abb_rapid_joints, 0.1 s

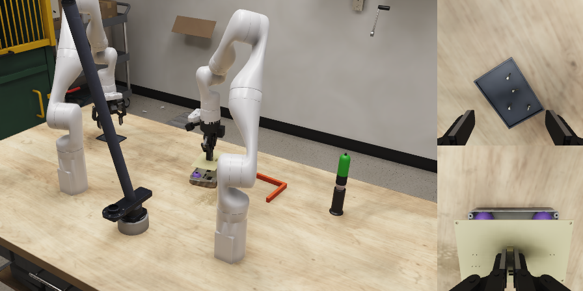R joints 25 37 -25 100 20 47 44, 407 -31 100, 0 0 -100, 98 22 0, 7. L joints -25 34 2 109 -2 37 147, 441 512 73, 0 0 -100, -87 50 0, 85. Camera -912 -861 917, 77 46 -45, 52 -85 2
T_ROB_R: MoveAbsJ [24.6,37.4,-24.5,100.2,20.4,47.1,43.8], vmax, fine, tool0;
T_ROB_R: g_MoveTo 6.8;
T_ROB_L: MoveAbsJ [-24.5,34.1,1.8,109.4,-1.7,36.5,147.4], vmax, fine, tool0;
T_ROB_L: g_MoveTo 85.0;

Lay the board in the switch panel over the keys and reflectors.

T_ROB_R: MoveAbsJ [25.1,38.4,-24.2,100.0,21.0,46.3,43.7], vmax, fine, tool0;
T_ROB_R: g_MoveTo 0.4;
T_ROB_L: MoveAbsJ [-24.6,34.2,1.7,109.4,-1.7,36.5,147.4], vmax, fine, tool0;
